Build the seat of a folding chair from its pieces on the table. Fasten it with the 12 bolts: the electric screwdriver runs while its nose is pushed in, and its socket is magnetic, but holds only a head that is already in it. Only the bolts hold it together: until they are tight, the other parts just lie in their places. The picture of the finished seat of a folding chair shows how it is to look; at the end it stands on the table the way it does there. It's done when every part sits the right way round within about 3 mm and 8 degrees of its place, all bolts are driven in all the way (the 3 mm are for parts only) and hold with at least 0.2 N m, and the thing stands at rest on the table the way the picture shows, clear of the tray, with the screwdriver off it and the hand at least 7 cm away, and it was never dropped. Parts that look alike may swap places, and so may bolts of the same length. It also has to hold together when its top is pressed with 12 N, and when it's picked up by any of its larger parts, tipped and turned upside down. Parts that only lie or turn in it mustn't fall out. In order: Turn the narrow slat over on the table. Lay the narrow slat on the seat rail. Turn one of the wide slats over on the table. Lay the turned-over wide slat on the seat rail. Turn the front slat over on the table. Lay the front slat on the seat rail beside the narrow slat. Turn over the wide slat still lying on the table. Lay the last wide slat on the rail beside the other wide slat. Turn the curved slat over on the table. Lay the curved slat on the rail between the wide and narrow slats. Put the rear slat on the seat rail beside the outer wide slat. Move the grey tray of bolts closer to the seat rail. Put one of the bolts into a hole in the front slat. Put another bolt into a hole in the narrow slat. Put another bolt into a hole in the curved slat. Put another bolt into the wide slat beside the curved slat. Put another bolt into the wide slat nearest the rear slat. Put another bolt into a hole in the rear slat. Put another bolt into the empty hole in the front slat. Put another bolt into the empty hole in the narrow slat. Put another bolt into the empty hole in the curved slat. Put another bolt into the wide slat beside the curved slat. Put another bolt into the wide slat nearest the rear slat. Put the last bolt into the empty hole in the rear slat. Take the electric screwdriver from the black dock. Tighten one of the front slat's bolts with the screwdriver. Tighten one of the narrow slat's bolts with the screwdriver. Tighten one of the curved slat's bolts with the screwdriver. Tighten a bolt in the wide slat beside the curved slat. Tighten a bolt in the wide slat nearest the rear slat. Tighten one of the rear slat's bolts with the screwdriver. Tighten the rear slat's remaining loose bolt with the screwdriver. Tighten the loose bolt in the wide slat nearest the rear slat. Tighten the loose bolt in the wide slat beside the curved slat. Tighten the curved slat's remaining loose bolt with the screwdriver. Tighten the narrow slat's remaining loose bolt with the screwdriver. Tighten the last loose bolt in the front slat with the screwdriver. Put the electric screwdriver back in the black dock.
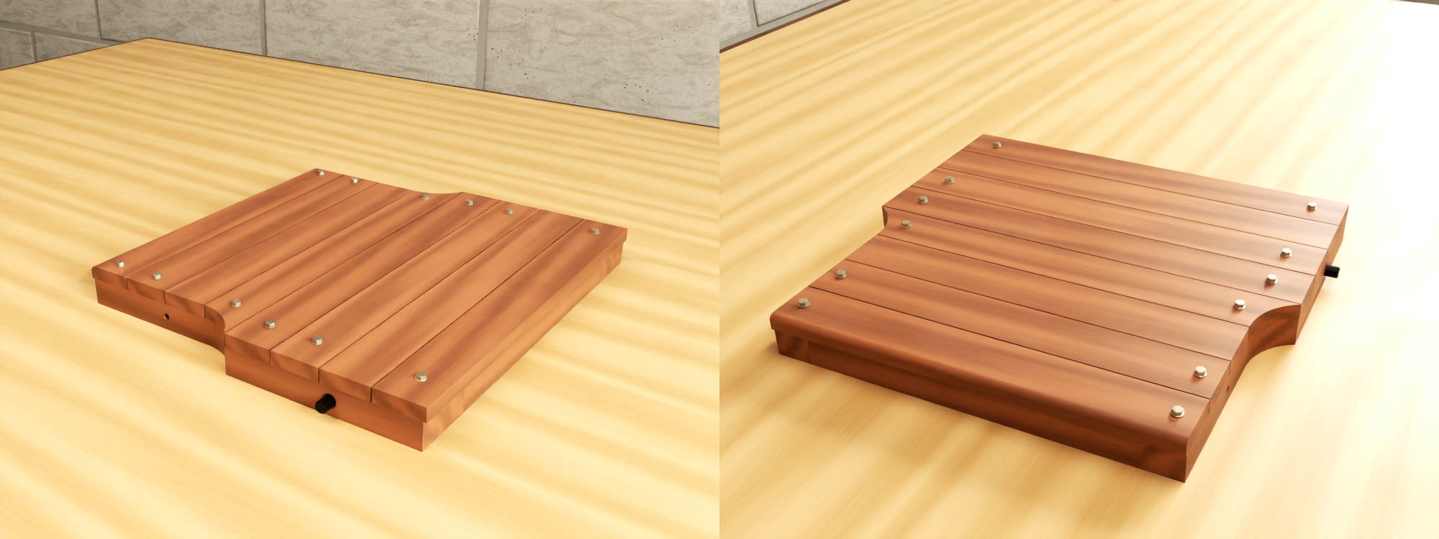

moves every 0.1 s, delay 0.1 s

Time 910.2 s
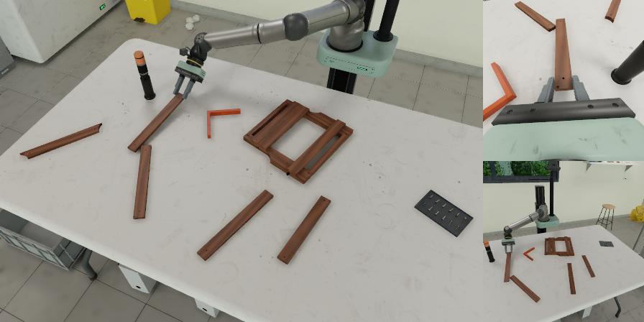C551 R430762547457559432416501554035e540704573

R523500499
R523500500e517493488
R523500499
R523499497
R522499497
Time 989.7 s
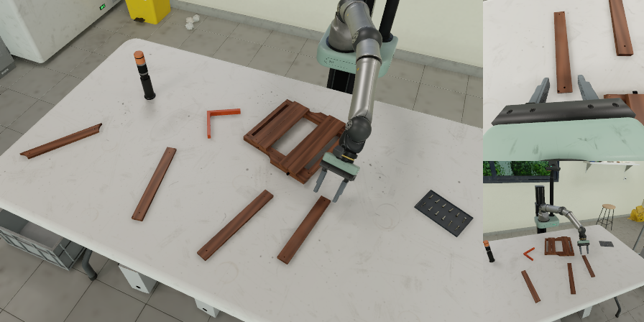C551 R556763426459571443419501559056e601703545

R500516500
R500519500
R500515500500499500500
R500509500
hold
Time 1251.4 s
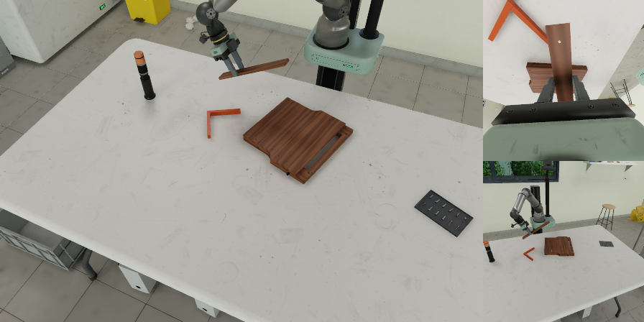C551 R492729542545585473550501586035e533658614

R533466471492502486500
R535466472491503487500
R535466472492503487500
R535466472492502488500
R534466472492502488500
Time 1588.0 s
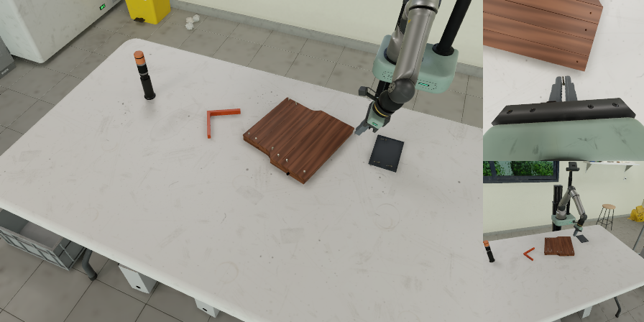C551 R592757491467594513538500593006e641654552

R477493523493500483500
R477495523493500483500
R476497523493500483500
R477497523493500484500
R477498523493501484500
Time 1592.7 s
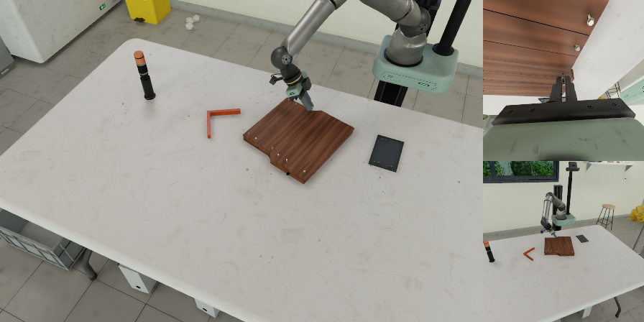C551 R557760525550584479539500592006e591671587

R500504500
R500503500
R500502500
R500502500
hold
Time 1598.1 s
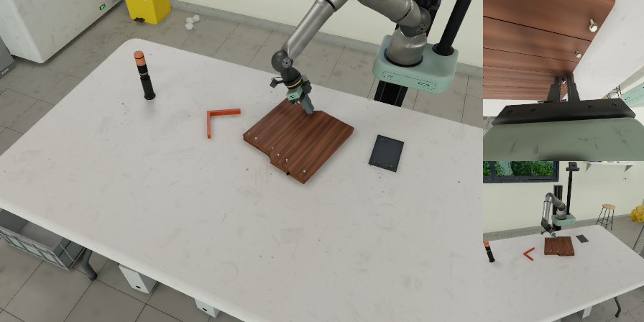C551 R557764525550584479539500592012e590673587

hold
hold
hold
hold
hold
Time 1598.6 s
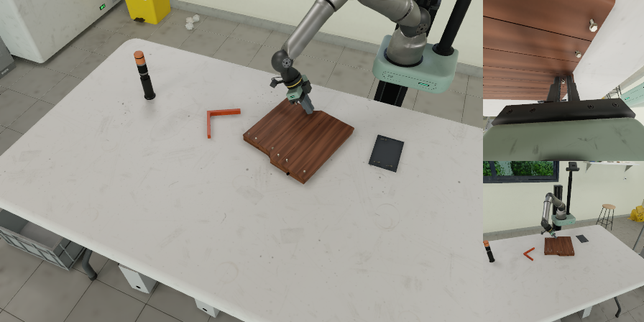C551 R557764525550584479539500592012e590673587

hold
hold
hold
hold
hold
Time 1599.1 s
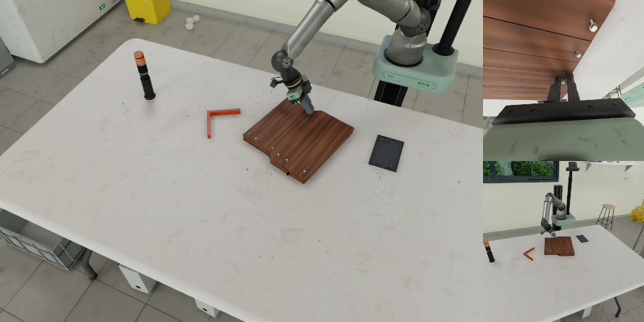C551 R557764525550584479539500592012e590673587

hold
hold
hold
hold
hold
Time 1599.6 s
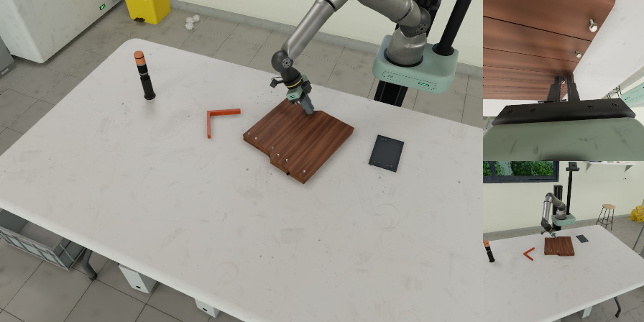C551 R557764525550584479539500592012e590673587

hold
hold
hold
hold
hold
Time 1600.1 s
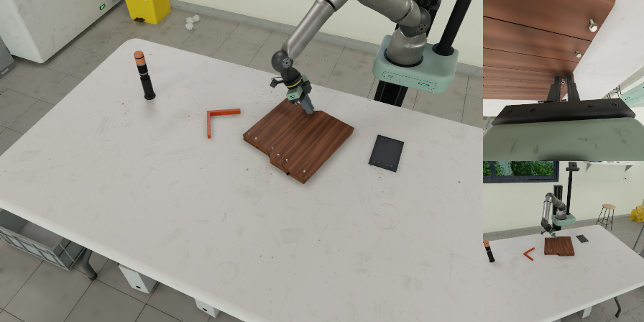C551 R557764525550584479539500592012e590673587

hold
hold
hold
hold
hold
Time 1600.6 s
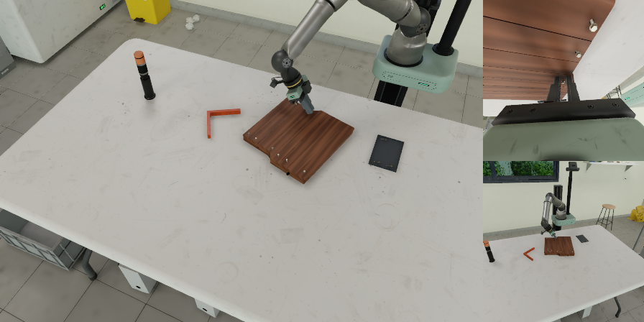C551 R557764525550584479539500592012e590673587

hold
hold
hold
hold
hold
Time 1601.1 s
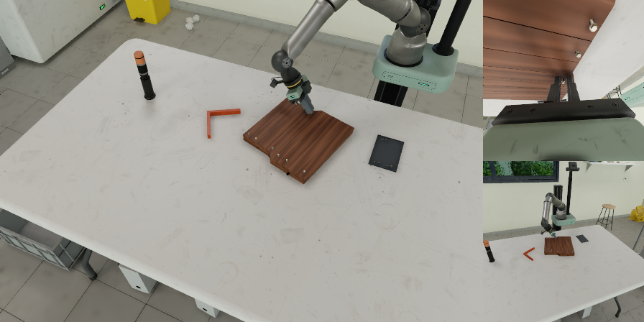C551 R557764525550584479539500592012e590673587

hold
hold
hold
hold
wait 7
R500498500
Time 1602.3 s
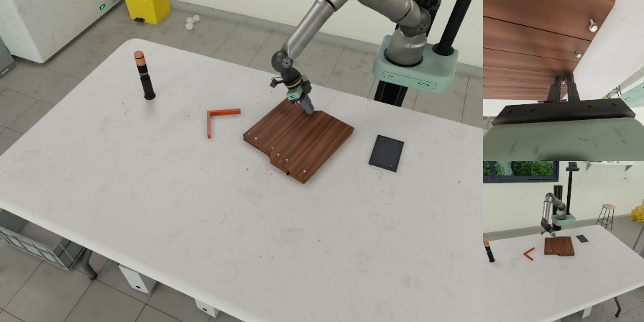C551 R557764525550584479539500592012e590673587

R500494500
R501490498500500501500
R506489494501500504500
R512489488503499508500
R519489481505499512500
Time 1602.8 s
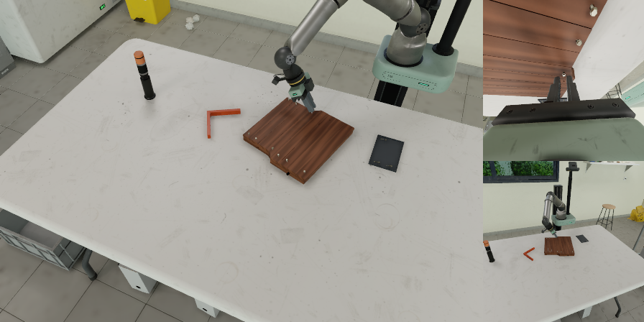C551 R558760523548585479539501592012e592670586

R523490476507499515500
R525491476507499516500
R525493476507499516500
R524494475506499517500
R524495473506499517500
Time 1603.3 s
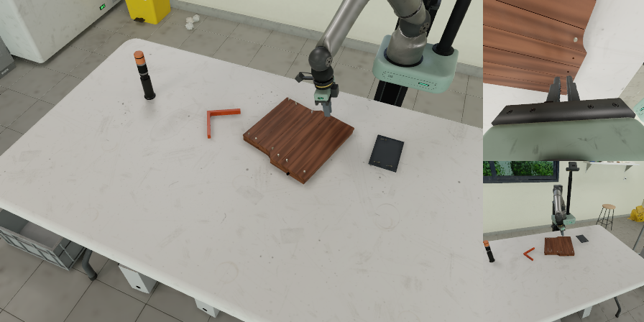C551 R572755510520598492536500593012e609656577

R524496474507499516500
R525497474507499516500
R525499474506499517500
R525500474506499517500
R524502474506499517500
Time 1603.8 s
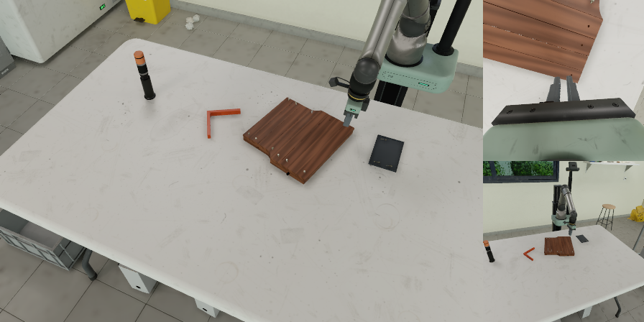C551 R586754496488599503534501594012e627651565

R524503474506499517500
R525505474506499517500
R526507474506499517500
R525508474507499516500
R524508474506499516500
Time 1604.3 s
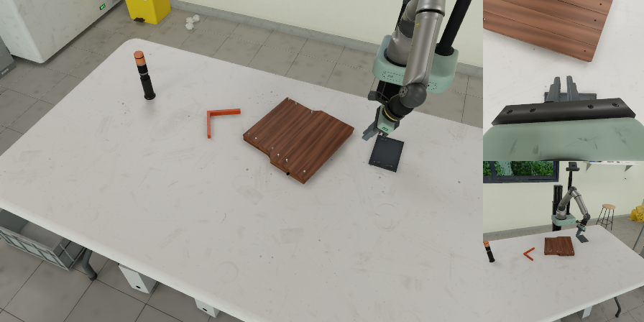C551 R598756483461591512532501595012e643655550

R525510474506499517500e535526468
R525511474506499517500
R524512475505499516500
R520511480505499514500
R516508485504499511500
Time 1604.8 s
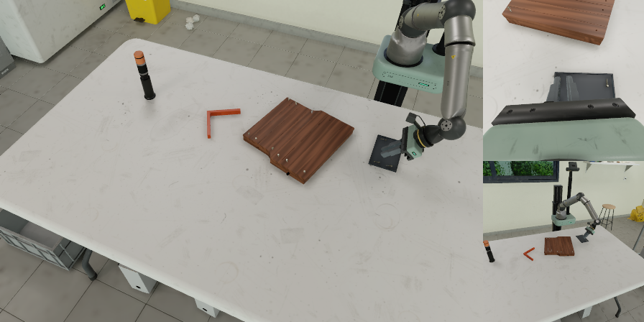C551 R613763468433571521530500595012e661671533

R510506490502499507500
hold
hold
hold
hold
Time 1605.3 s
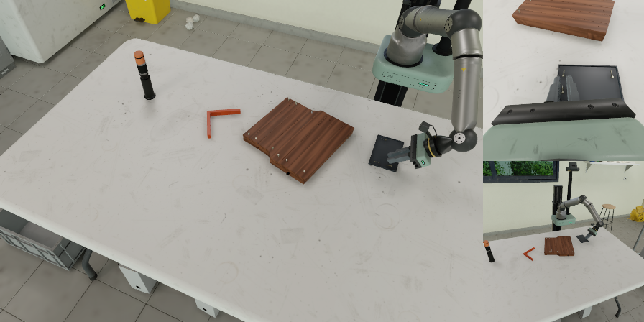C551 R616765465427564522529500596012e667678527

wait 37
R499502500
R495506502
R490509504
R487510504500499500500
R488509503
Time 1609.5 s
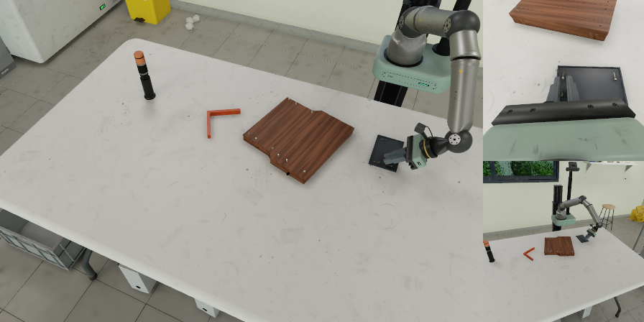C551 R613768466427564522529500596012e666679527

R490506503
R492504503
R496502503
R499500503
R501500503
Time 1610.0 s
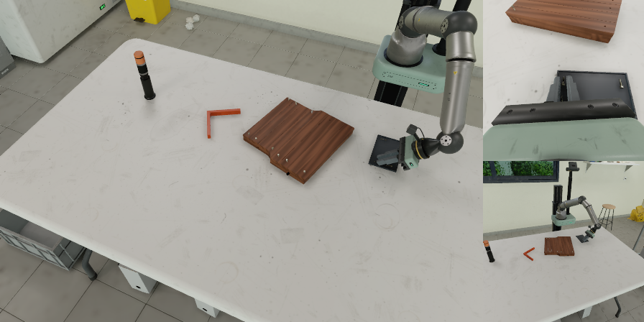C551 R609770467427564522529500596012e664679527

hold
hold
hold
R500501500
R500503500
R500504500
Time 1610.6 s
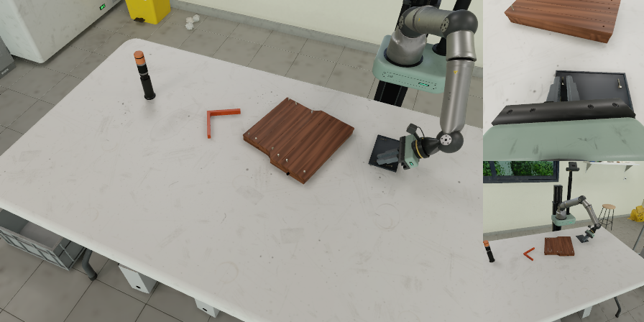C551 R609770468427564522529500596012e664679527

R501503500
hold
hold
R500502500500500499488
hold
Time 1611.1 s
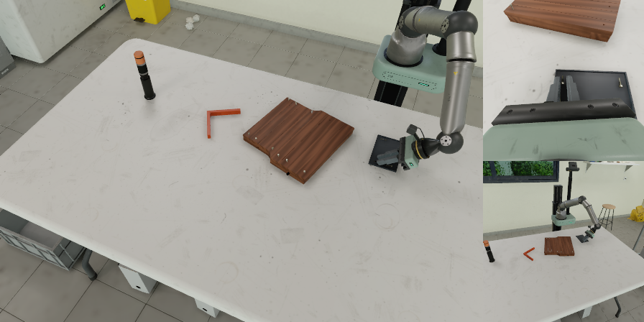C551 R610771468426564522529501596012e664679527

hold
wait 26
R500500500
R500496500
R498491502500500499500
R495487507499500496500
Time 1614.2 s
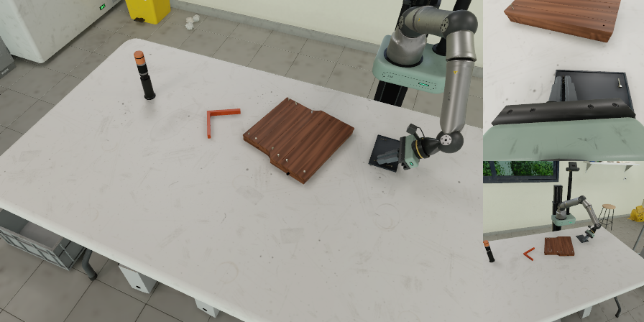C551 R610770468427565522529500596006e664679527

R490485512497500491500
R484483517495500486500
R480484521495500483500
R480485523495500483500
R481487523495500483500
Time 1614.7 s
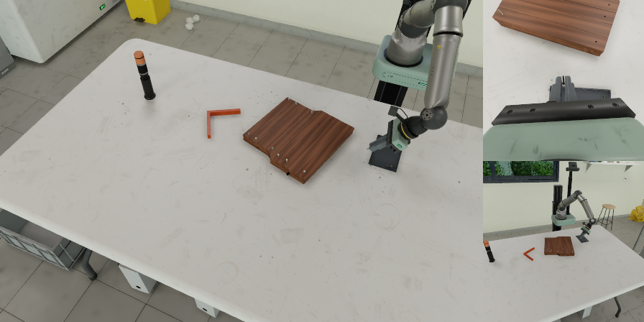C551 R602761476443581516528500596006e654665538

R482488523495500483500
R482490523494500482500
R482492523494500482500
R481493524495500483500
R481495523495500483500
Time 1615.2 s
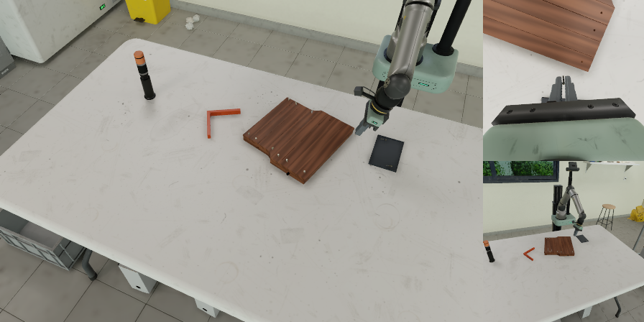C551 R593756488469595508529501596006e638653555

R481496522495500483500
R481497522495501482500
R482498522494501482500
R482499522494500483500
R482499522495500483500
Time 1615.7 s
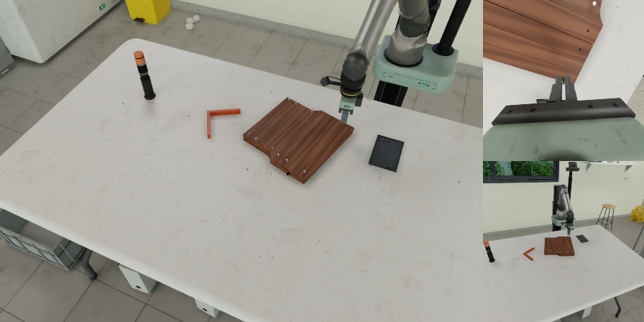C551 R581753501505600498530501596006e623652568

R482500522495500483500
R482503523495500483500
R482505523494500483500
R482507522494500483500
R482509522495500483500
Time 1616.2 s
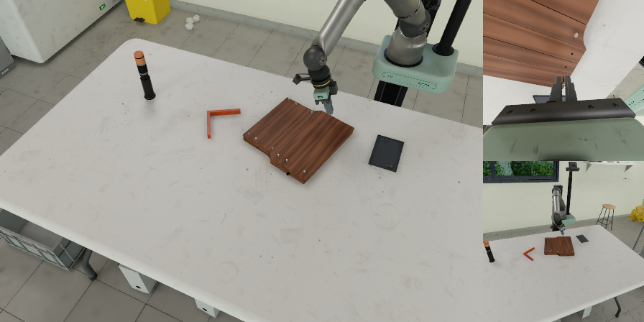C551 R571754513536592488530501595006e606658579

R485511518496500486500
R491513510497500492500
R497512504499500497500
R499507501
hold
